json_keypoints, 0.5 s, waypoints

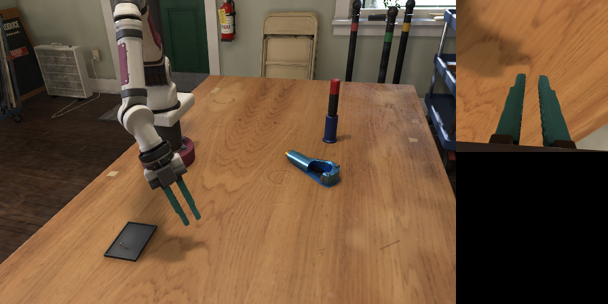R 220 -326 73, 42 -7 -91, 76 57 31, 16. Camera 508 -885 581, -29 82 -49, 95 30 -5
{"arm": {"points": [170.3, -318.5, 182.2, 206.3, -336.7, 67.7, 234.0, -316.0, 78.9]}}

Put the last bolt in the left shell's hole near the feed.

{"arm": {"points": [28.3, -353.7, 143.6, 81.7, -392.5, 41.8, 96.7, -361.1, 43.7]}}
